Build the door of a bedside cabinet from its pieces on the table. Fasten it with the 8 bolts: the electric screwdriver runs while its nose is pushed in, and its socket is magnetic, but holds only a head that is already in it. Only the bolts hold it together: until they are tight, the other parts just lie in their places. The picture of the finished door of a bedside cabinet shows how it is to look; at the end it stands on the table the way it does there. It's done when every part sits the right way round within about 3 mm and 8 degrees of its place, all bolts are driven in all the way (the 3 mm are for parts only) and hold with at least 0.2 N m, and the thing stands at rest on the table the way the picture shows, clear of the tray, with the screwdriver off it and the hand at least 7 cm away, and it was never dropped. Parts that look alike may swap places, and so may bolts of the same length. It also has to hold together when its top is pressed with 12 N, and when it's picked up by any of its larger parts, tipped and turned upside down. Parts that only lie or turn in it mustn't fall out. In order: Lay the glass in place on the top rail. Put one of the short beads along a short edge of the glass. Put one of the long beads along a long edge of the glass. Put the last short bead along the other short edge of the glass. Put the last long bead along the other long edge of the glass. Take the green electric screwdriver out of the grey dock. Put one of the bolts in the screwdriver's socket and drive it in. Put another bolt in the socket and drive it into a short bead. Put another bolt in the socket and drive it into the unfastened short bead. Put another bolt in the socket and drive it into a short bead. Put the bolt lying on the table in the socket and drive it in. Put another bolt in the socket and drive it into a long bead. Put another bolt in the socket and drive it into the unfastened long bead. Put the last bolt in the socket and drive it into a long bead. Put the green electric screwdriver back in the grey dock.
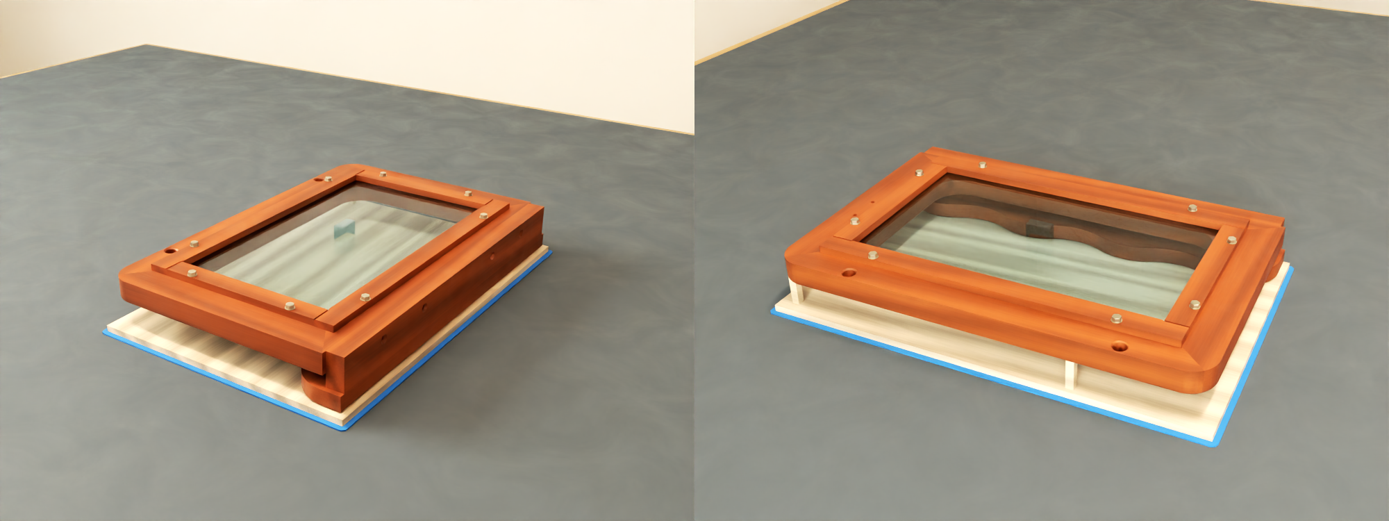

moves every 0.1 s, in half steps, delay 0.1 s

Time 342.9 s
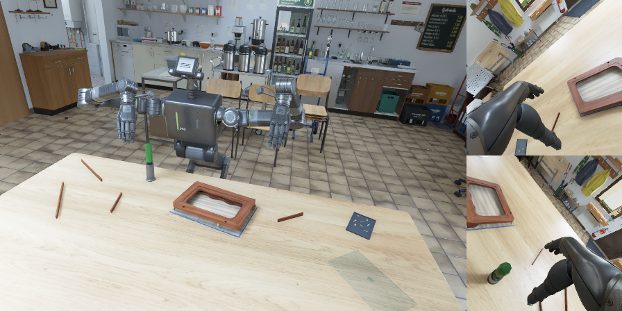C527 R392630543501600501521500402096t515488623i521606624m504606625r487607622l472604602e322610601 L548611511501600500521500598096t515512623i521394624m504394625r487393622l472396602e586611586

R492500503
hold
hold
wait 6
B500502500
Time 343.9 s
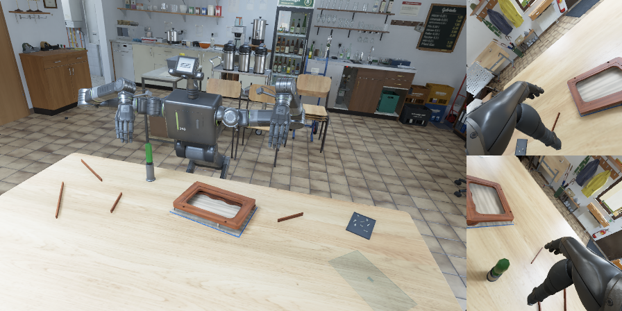C527 R391631543501600501521501402096t515488623i521606624m504606625r487607622l472604602e322610602 L548611511501600500521500598096t515512623i521394624m504394625r487393622l472396602e586610586

B502508500
B504518500
B506530500
B508541500
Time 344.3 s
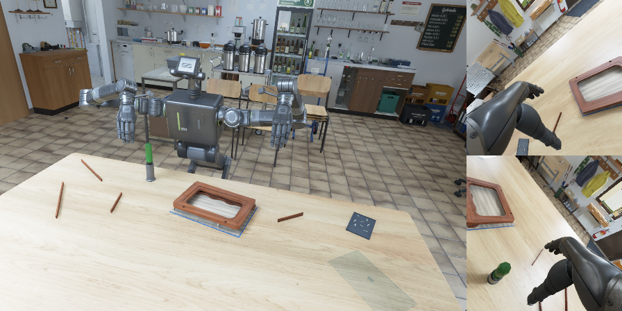C527 R397631541501600501521500402096t515488623i521606624m504606625r487607622l472604602e328610599 L553610509502600500521500598096t515512623i521394624m504394625r487393622l472396602e593611583

B510549500
B511556499
B512560499
B512562499
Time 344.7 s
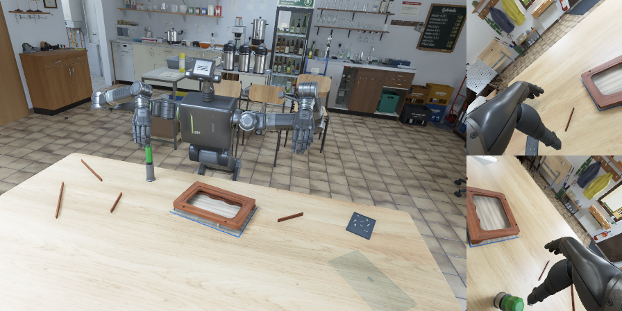C527 R419631531501600501521501402096t515488623i521606624m504606625r487607622l472604602e349610590 L575611499501600500521500598096t515512623i521394624m504394625r487393622l472396602e614611573

B512563500
L500500502 B512562500
B512558500
L498498502 B511552500
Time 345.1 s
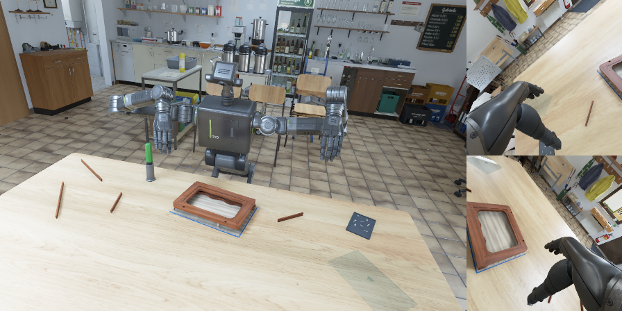C527 R443630520500600501521501402096t515488623i521606624m504606625r487607622l472604602e373610580 L600611488501600500521500598096t515512623i521394624m504394625r487393622l472396602e638611563

B509545500
B507537499
B505525499
B503514500
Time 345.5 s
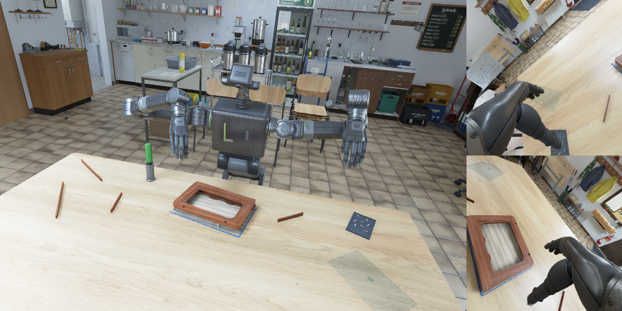C527 R459631513500600501520501402096t515488623i521606624m504606625r487607622l472604602e388610574 L616611481500600500521500598096t515512623i521394624m504394625r487393622l472396602e653610556

hold
hold
hold
hold
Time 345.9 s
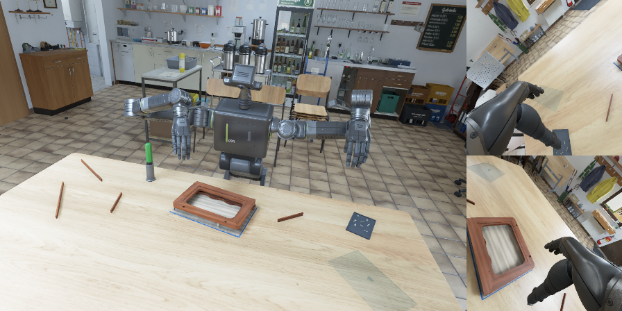C527 R458631514501600501520501402096t515488623i521606624m504606625r487607622l472604602e389610573 L615611482501600500521500598096t515512623i521394624m504394625r487393622l472396602e654610555

hold
hold
hold
hold
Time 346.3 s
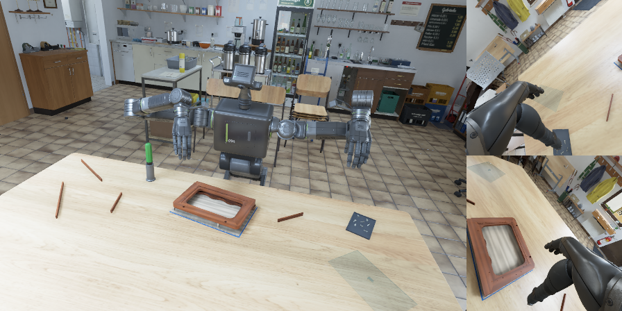C527 R459631513500600501521501402096t515488623i521606624m504606625r487607622l472604602e389610573 L616611481501600500521500598096t515512623i521394624m504394625r487393622l472396602e654611555

hold
hold
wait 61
Li499500500m500508500r500503501
Li497500500m500530494r500525500l501510505
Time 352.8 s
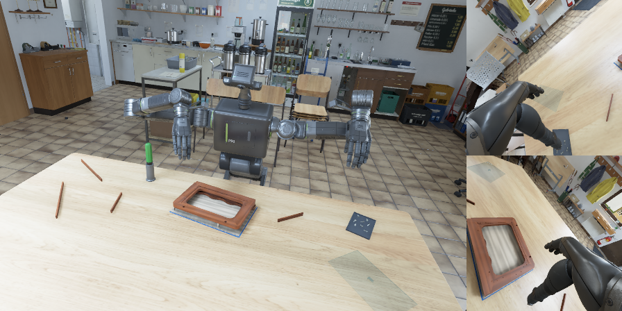C527 R459631513501600501520501402096t515488623i521606624m504606625r487607622l472604602e389610573 L615611481501600500521500598096t515512623i521394624m504395625r487394622l472396602e654611555

Li495500500m501553474r501555484l504540505
Li495500500m502552453r502559458l507562484
Lm502531457r502539446l506553457
Lm501510474r502514465l503526456
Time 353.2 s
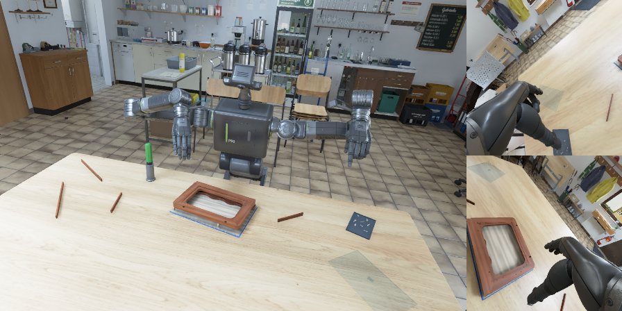C527 R459631513501600501520501402096t515488623i521606624m504606625r487607622l472604602e389610573 L615611481501600500521500598072t515512623i516395624m506455583r489458584l478458589e654611555

Ll500503472
Lr500500498l500499493
Lr500499495l500499496
hold
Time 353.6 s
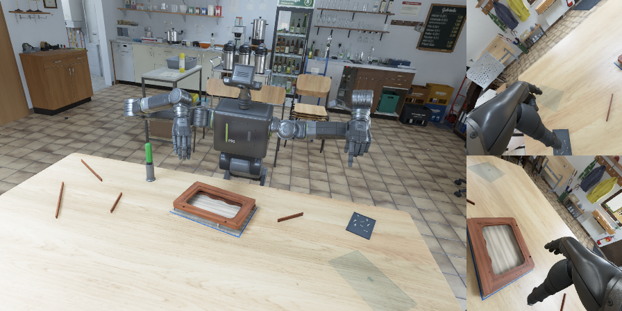C527 R459631513501600501520501402096t515488623i521606624m504606625r487607622l472604602e389610573 L615611481501600500521500598072t515512623i515395624m506457575r490460569l478461562e654611555

Lr500500498l501500498
Lr500500499
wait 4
Lt500499500i500504501
L501506492500498500500t500494502i500512502
L503520480500494500500t500489501i500517497
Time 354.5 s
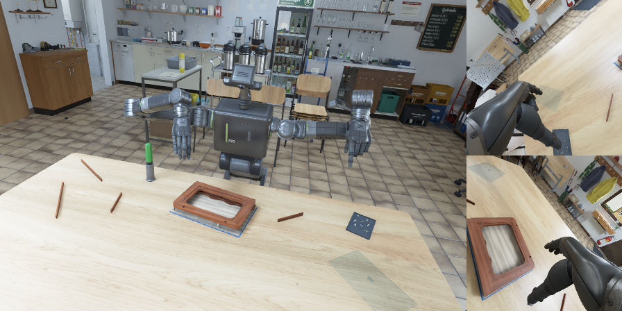C527 R459631513501600501520501402096t515488623i521606624m504606625r487607622l472604602e389610573 L615611481501600500521500598068t515511623i515399625m506457575r490460566l479461560e654611555

L506538464500490500500t500486501i500514495
L509552453498486500500t500488498i500511488
L512566441498482500500t500491493i501511485
L513572433498480500500t500490487i501511489
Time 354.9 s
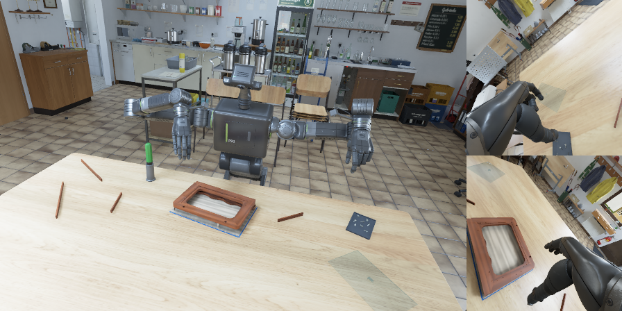C527 R459631513501600501520501402096t515488623i521606624m504606625r487607622l472604602e389610573 L617621472501600500512500599042t515495623i515419614m506457575r490460566l479461560e654613554

L513576427498478500500t500490484i501509494
L513576423498478500500t500489488i500502499
L513578423498478500500t500494497i500502499
L515576421496478500500t500495500i501508498m500500498r500500499l500499499
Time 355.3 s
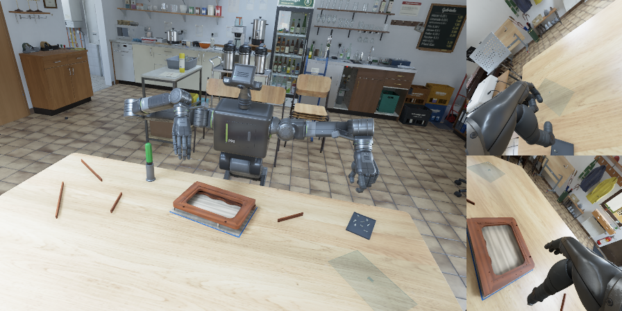C527 R459631513501600501520501402096t515488623i521606624m504606625r487607622l472604602e389610573 L620638456501600500496500600025t516482608i516427608m506457575r490460566l479461560e652605552

L515576421496478500500t501489498i503515495m500500497r500500497l500500497
L515574421496478500500t502482494i504519492m500500497
L515574421496478500500t500503499i499495502m500500499r500500499l500500499
L515574421496478500500t500505500m500500502r500500502l500500502
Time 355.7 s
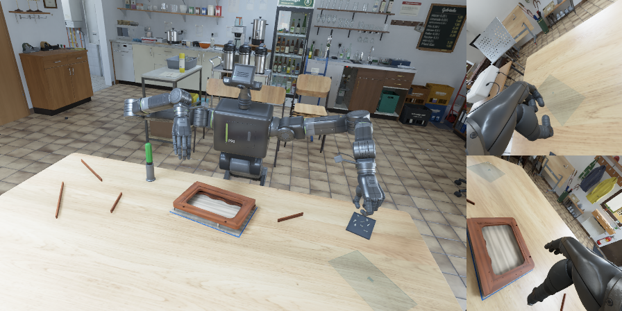C527 R459631513500600501520501402096t515488623i521606624m504606625r487607622l472604602e389610573 L623651442501600499484501599005t517470605i520442602m506457572r490460563l479461557e645595541

L517576421496478500500l500500502
L517576421496478500500i499495501m500500502r500500502l500500502
L517578421496478500500
L515576423496480500500
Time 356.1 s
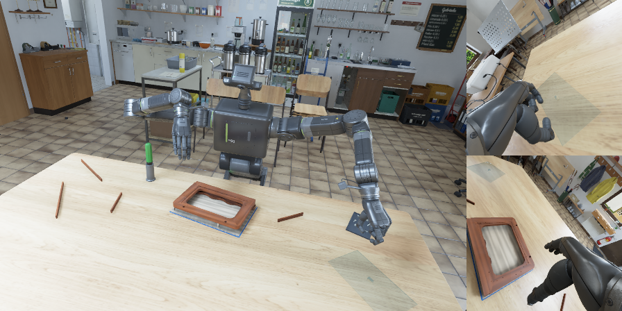C527 R459631513500600501520501402096t515488623i521606624m504606625r487607622l472604602e389610573 L627667427501600499470502595020t516477606i517429608m506457574r490460566l479461560e635594525

L513572431496480500500
L510568439496482498500
L507562452496486498500
L502554464498490500500
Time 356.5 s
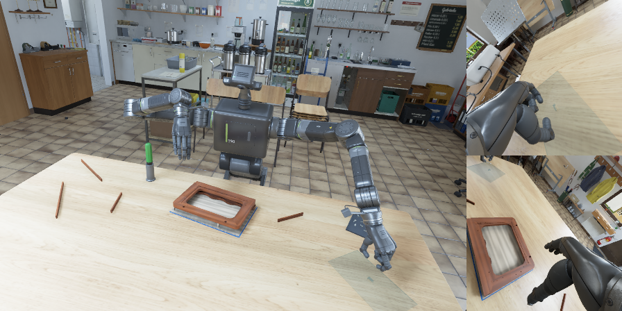C527 R459631513501600501520501402096t515488623i521606624m504606625r487607622l472604602e389610573 L629681415502600498459503591020t516477606i517429608m506457574r490460566l478461560e624602512

L502546478498492500500
L499536488
L498522498
L500508500
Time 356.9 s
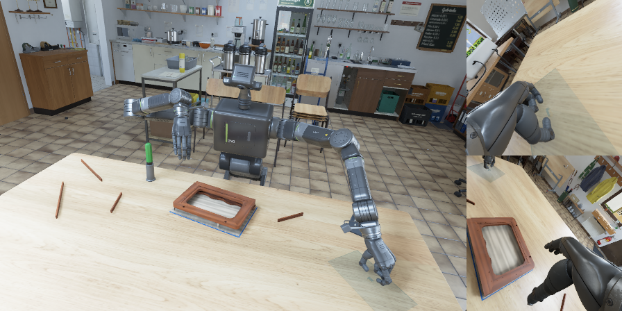C527 R459631513501600501520501402096t515488623i521606624m504606625r487607622l472604602e389610573 L630689411502600497456503590020t516477606i517429608m506457574r490460566l478461560e620608507

hold
hold
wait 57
L498506504
L498514506
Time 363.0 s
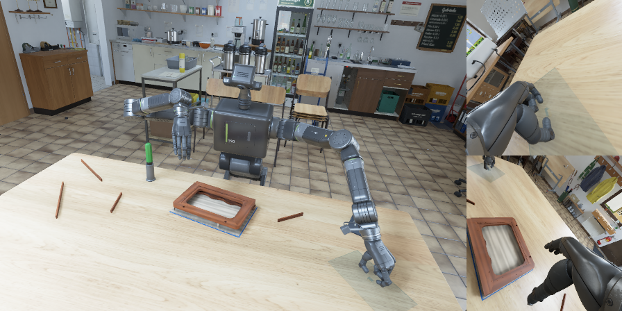C527 R459631513501600501520501402096t515488623i521606624m504606625r487607622l472604602e389610573 L630689411502600497456503590020t516477606i517429608m506457574r490460566l478461560e620608507

L498518506
L498514504
L500512504
L500510504t500498500i500502500
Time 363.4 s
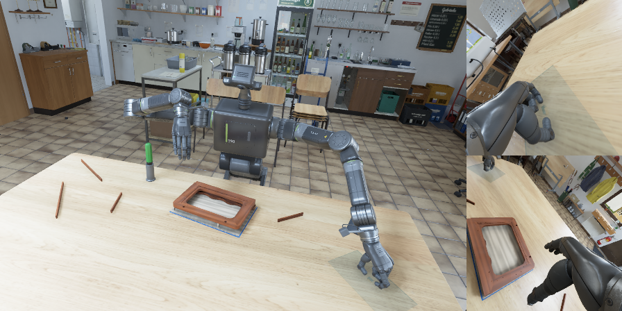C527 R459631513501600501520501402096t515488623i521606624m504606625r487607622l472604602e389610573 L629693412502600497456503590020t516477606i517429608m506457574r490460566l478461560e620610507

L500506502t500499500i500501500
L498502502t501496499i501504498m500500499r500500499l500500499
L498502502t501492498i501508497m500500497r500500497l501500497
Lt501489497i501510496
